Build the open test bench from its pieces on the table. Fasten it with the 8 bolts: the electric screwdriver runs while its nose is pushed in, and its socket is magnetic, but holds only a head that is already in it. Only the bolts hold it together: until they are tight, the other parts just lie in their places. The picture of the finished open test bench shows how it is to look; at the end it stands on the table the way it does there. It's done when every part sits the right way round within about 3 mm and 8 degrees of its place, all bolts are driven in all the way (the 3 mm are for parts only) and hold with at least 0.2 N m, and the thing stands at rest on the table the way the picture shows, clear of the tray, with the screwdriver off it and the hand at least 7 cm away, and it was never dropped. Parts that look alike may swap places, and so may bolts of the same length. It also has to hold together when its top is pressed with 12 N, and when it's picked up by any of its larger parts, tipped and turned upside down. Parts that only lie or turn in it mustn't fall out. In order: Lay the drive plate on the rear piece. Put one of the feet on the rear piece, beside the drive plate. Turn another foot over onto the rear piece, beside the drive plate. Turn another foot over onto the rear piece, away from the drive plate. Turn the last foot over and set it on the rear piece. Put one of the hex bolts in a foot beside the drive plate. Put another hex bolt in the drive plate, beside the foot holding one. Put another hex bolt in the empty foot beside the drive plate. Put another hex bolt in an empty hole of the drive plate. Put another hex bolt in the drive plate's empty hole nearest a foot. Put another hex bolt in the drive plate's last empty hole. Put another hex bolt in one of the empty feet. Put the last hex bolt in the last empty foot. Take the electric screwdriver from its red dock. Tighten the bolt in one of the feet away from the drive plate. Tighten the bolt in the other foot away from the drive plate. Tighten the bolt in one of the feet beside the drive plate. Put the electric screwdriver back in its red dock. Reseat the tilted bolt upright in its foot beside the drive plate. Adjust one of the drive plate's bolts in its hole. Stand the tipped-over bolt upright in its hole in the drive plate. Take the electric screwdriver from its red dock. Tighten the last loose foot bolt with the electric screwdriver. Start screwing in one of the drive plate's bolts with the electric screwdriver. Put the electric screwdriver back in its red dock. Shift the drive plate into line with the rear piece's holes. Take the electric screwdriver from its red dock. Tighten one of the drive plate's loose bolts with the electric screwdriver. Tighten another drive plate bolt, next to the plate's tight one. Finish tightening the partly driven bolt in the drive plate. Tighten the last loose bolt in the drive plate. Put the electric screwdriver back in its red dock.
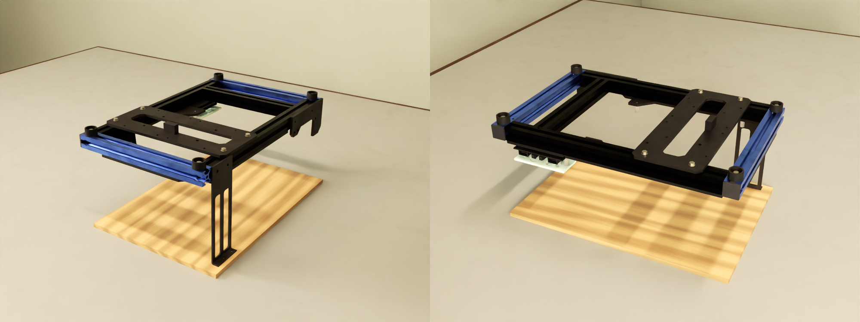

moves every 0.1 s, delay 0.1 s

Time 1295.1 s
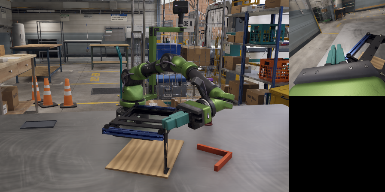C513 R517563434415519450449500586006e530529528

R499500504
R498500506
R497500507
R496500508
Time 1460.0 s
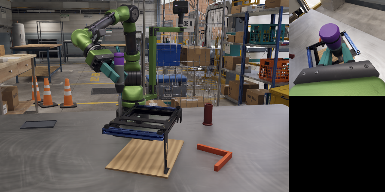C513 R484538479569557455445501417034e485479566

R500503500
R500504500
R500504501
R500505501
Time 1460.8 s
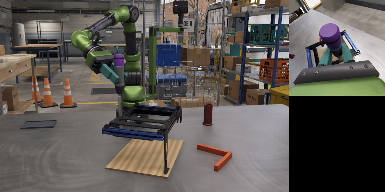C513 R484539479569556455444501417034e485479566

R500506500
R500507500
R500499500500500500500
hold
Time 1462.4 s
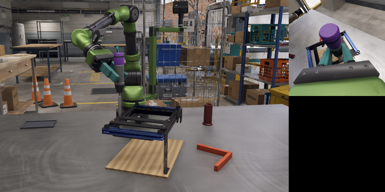C513 R484537479569557455444501417034e485479566

hold
hold
hold
hold
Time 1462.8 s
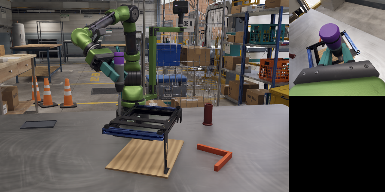C513 R484537479569557455444501417034e485479566

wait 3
R499498500
hold
hold
R500499500
hold
hold
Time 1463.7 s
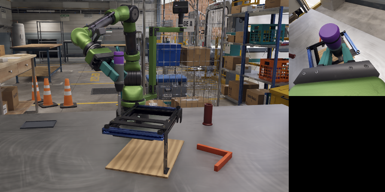C513 R483537479569557455444501417034e485479566

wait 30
R500499499
hold
R500499499
R499499498
R499499498
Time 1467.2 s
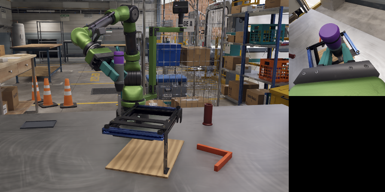C513 R483537479569557455444501417034e485479566

R499499498
R499498498
hold
hold
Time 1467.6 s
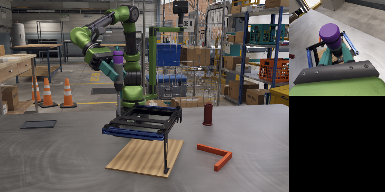C513 R483536478569557455444501417034e485479565

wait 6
R500500500
R500502500
R500503500
R500502500
R500501500
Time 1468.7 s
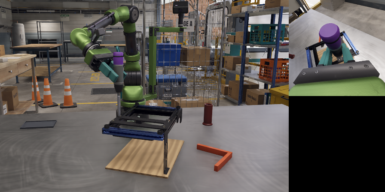C513 R483537478569557455444501417034e485479565

hold
R500501501
hold
hold
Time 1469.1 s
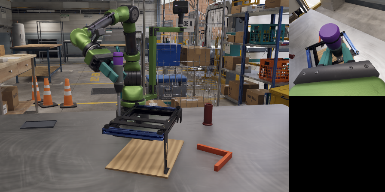C513 R483537478569557455444501417034e485479565

hold
hold
hold
hold
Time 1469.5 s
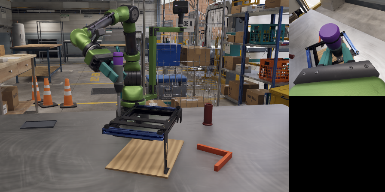C513 R483537478569557455444501417034e485479565

hold
hold
hold
hold
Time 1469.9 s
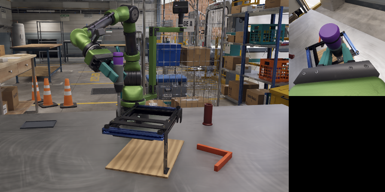C513 R483537478569557455444501417034e485479565

hold
hold
hold
hold
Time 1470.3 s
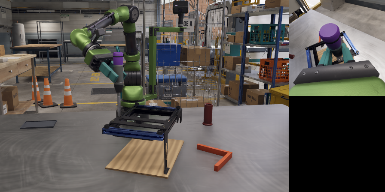C513 R483537478569557455444501417034e485479565

R501503499502500502500
R503505498503500503500
R504506498503500504500
R504505499503500503500
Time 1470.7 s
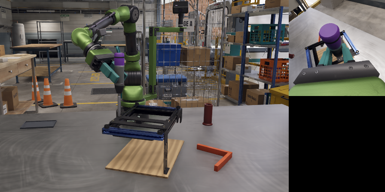C513 R484538477567560456444501417034e485479565

R502505500502500502500
R501506500
R500506501
R500506501
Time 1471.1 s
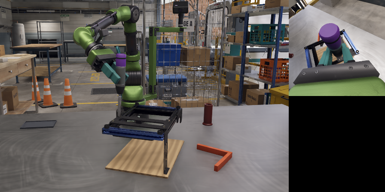C513 R485538477566561456444501417034e486479565

hold
hold
hold
hold
